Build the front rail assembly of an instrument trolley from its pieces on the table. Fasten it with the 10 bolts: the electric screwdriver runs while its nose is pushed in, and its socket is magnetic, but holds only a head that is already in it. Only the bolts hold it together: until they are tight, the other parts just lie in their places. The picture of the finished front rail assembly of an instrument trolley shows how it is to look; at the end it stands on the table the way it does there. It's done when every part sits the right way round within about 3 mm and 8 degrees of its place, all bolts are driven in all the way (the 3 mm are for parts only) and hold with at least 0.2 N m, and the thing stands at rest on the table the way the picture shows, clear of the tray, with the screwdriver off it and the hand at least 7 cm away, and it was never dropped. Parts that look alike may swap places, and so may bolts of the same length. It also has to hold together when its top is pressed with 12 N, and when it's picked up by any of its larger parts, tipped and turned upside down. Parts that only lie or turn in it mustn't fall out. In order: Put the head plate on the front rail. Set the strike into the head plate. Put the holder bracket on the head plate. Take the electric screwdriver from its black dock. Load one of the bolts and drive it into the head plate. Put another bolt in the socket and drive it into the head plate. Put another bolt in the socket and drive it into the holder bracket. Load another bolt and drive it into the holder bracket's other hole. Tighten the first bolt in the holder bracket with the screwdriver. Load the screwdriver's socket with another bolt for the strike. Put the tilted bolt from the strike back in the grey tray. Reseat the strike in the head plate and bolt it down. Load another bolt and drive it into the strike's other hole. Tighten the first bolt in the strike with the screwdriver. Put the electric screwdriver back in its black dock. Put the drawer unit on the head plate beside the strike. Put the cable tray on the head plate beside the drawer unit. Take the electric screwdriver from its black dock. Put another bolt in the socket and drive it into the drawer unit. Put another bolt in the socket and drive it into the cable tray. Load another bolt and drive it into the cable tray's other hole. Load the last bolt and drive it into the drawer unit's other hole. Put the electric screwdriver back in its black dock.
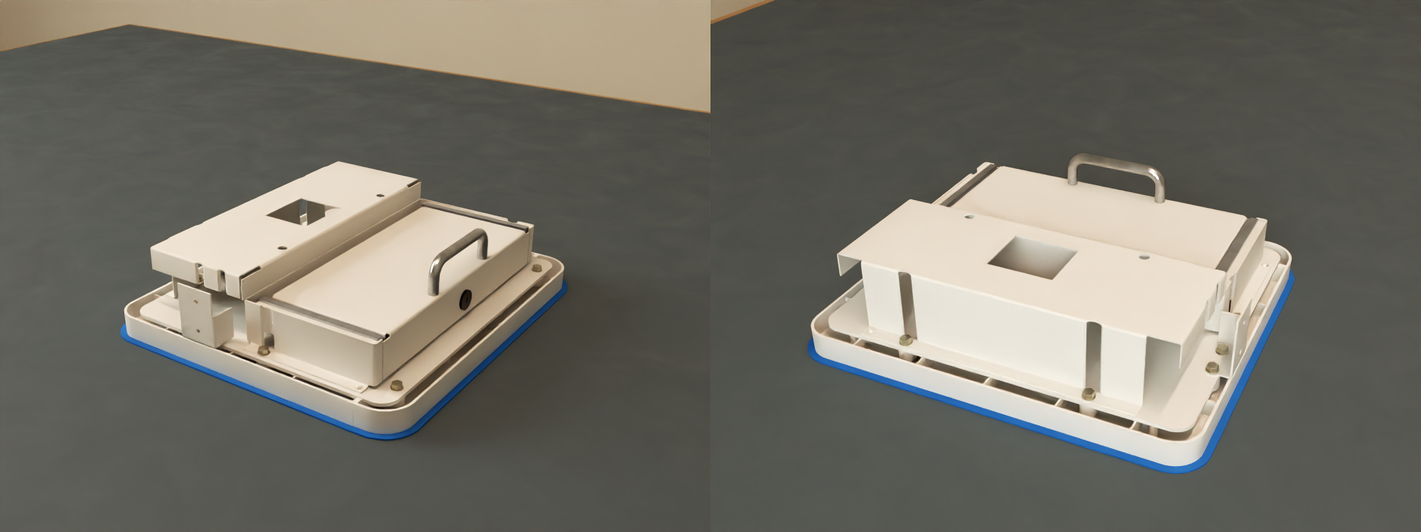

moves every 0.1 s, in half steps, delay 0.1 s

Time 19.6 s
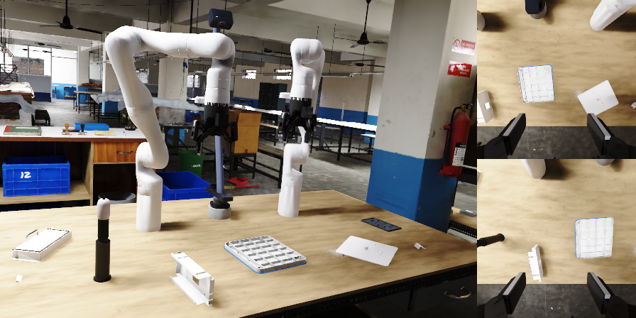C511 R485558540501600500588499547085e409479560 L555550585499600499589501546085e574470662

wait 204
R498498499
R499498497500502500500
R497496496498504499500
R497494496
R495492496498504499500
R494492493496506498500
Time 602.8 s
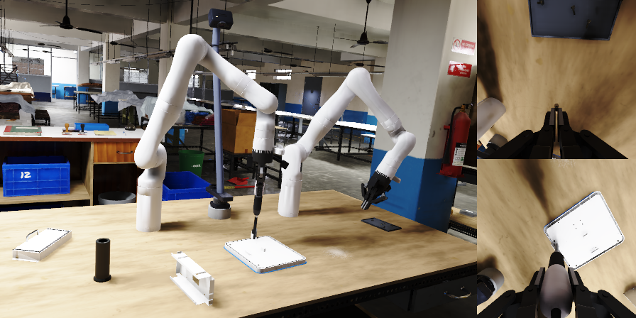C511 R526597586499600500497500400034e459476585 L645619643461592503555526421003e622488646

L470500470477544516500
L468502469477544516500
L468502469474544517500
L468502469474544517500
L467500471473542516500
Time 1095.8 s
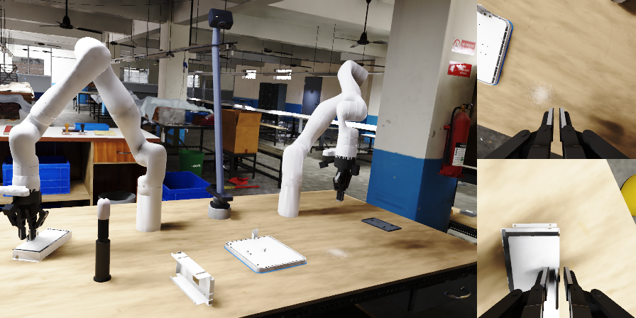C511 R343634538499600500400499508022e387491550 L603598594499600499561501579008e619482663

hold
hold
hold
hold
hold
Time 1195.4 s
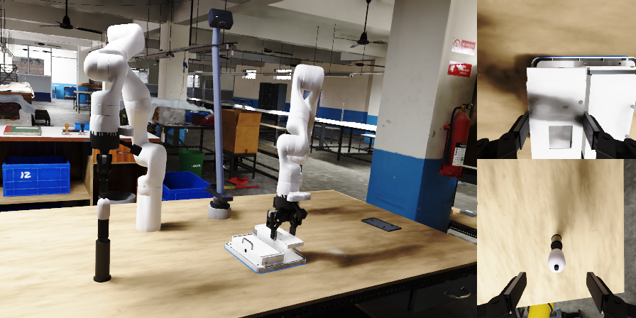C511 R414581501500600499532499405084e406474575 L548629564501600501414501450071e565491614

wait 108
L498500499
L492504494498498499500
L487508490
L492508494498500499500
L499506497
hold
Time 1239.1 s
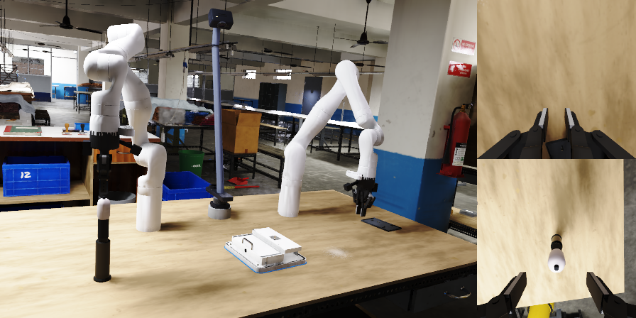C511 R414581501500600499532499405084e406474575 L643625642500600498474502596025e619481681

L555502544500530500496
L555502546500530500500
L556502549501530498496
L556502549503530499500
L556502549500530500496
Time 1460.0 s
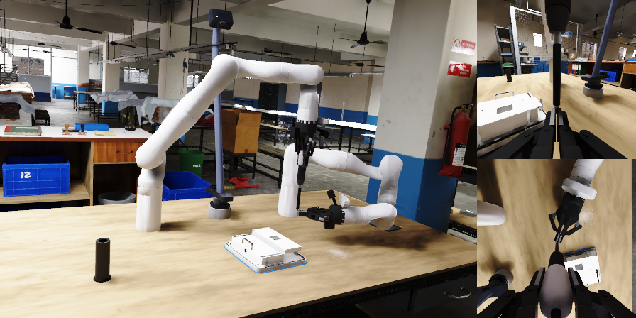C511 R565569602501600499531499405034e487490591 L569619601400505502502501600002e675580664

hold
hold
hold
Re498498508 Le501508503
hold
hold
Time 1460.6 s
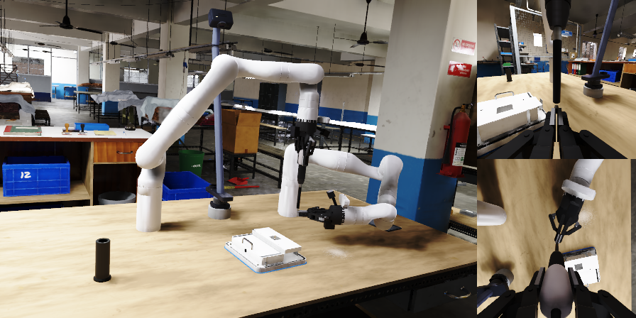C511 R566569602501600499531499405034e487490592 L569619601400505502502501600002e675580664

hold
hold
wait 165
R500496500
R500494500
hold
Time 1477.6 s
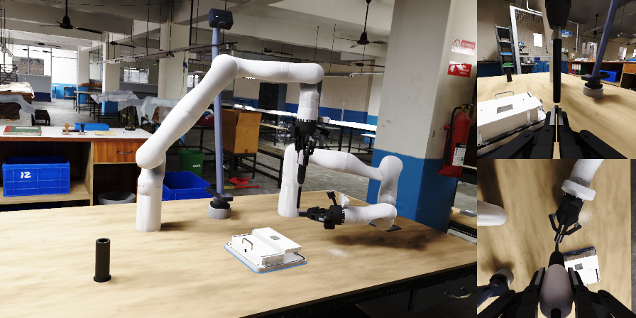C511 R566568602501600499531499405034e487490592 L569619601400505502502501600002e675581664

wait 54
R500500500
R499504497501500498500
R499506497
R501504498
R499508502
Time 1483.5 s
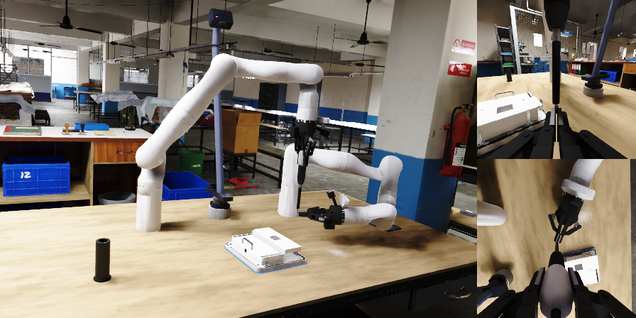C511 R566569601502600499531499405034e486490592 L569619601400505502502501600002e675581664

R499516502
R500520500
R500522500
R500522500
R498516499
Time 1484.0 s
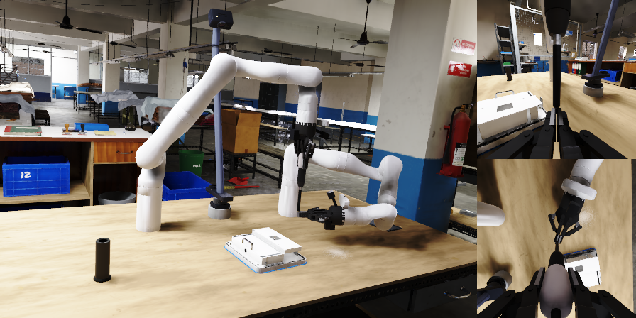C511 R566572601502600499531498405034e486489592 L569620601400506502502501600002e675581664

R498502499
R500490500
R500492500
hold
R500502500
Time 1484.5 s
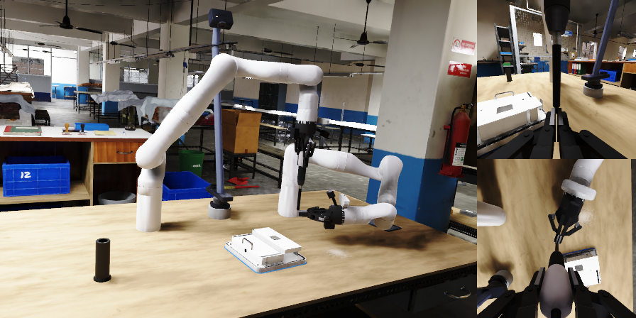C511 R566570601502600499531499405034e486489592 L569619601400506502502501600002e675580664

hold
hold
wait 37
R500496500
R500492500
R500488500
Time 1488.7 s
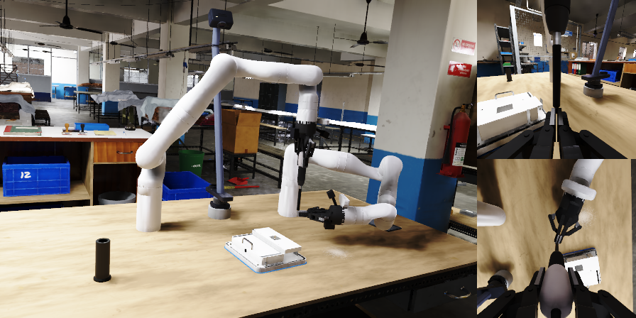C511 R566570601502600499531499405034e486489592 L569619601400506502502501600002e675581664

R500486500
hold
hold
hold
hold
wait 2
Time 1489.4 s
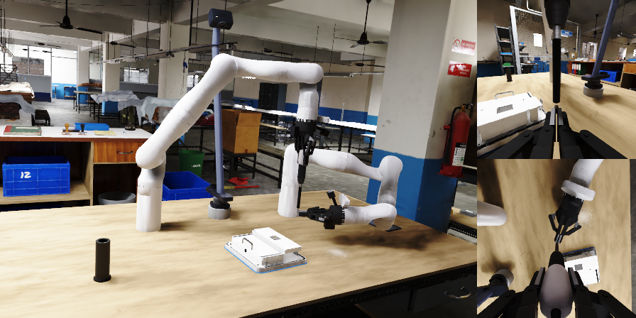C511 R566568601501600499531499405034e486490592 L569619601400505502502501600002e675581664

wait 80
R500496500
R500492500
R500490500
hold
hold
hold
hold
hold
hold
hold
hold
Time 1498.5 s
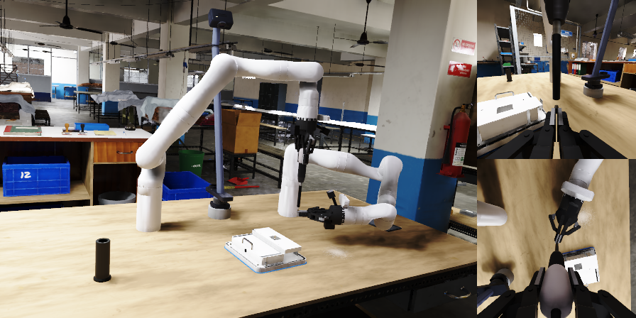C511 R566567601502600499531499405034e486490592 L569619601400505502502501600002e675581664

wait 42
L500500500500500500508
hold
hold
hold
hold
hold
hold
hold
hold
hold
hold
hold
hold
hold
hold
hold
R500500500
R502506496
R505512494501500503500
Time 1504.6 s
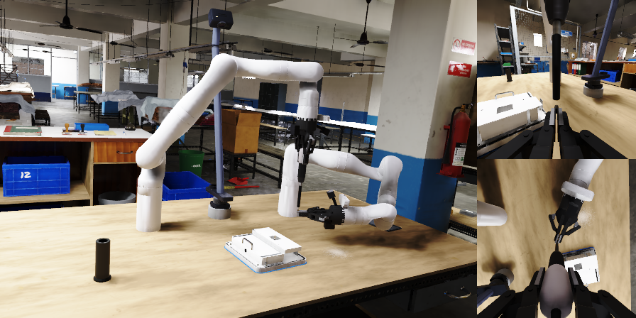C511 R566567601502600499531499405034e486490592 L569619601400505502502501600003e675581664

R505512494
R502508496
hold
R500502500
R500504500 L500500500
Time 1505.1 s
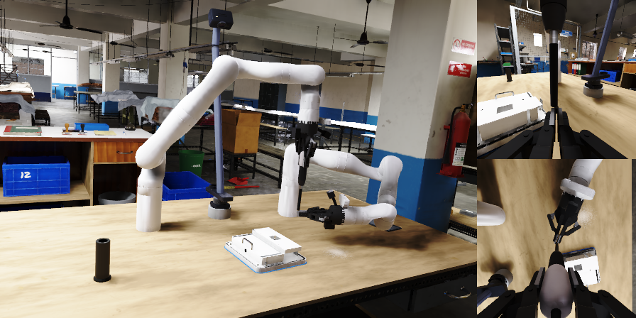C511 R566570600500600500531500405034e488491591 L569619601400506502502501600003e675581664

R500508500
hold
hold
R500498500
R499492502
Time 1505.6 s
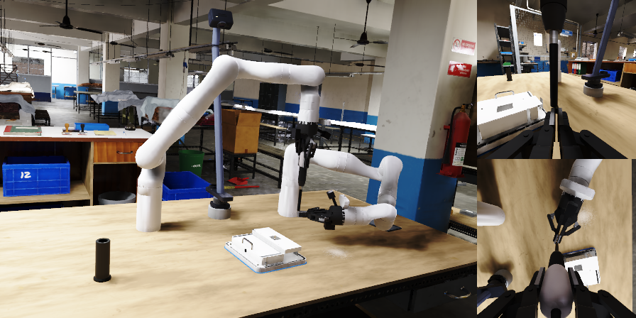C511 R566570600501600500531499405034e488491591 L569620601400506502502501600003e675581664

R497486505
R498484510498500499500
hold
R499494502
hold
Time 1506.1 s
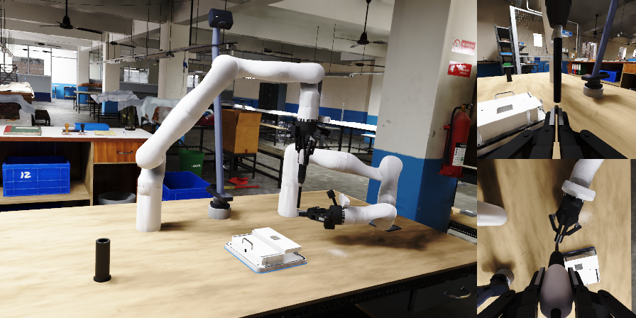C511 R566568602501600499531499405034e487490593 L569619601400505502502501600003e675581664

L500500500
hold
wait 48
L500500500500500500490
R503500499
R504504495502500501500
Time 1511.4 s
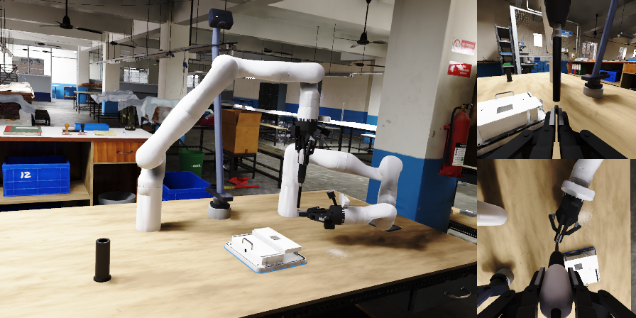C511 R566568601501600499531499405034e487490592 L569619601400505502502501600002e675581664

R504508495504500502500
R502508496
R500508500
R499514502
R500516500
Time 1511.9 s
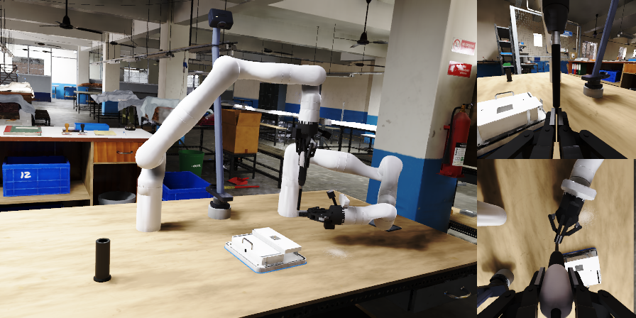C511 R567570601500600501531501405034e489491591 L569620601400506502502501600002e675581664

R500522500
R500522500
hold
R500504500
R500494500
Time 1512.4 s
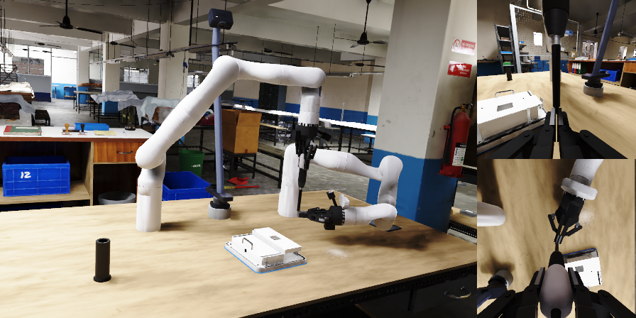C511 R567572601500600501531500405034e488491591 L569620601400506502502501600002e675580664

R500492500
hold
hold
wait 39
R500498500
R500494500
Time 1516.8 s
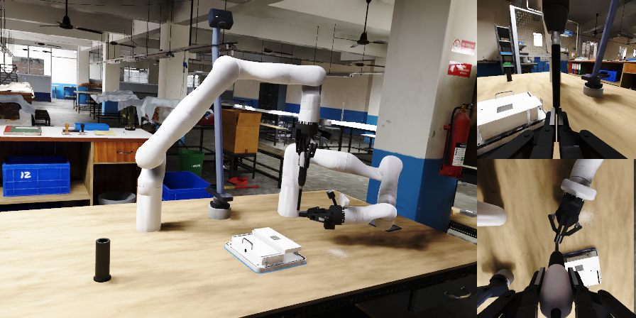C511 R567570601500600501531501405034e489491591 L569619601400506502502501600002e675581664

R500490500
R500488500
R500488500
hold
hold
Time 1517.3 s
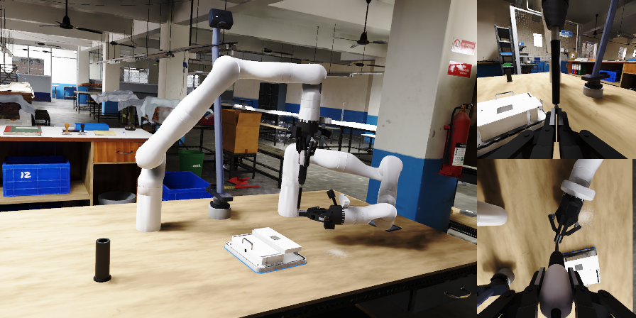C511 R566569601500600501531501405034e489491591 L569619601400505502502501600002e675581664

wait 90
R498500504498500499500
R497504505496500498500
R497504505
R499504502
R500508500
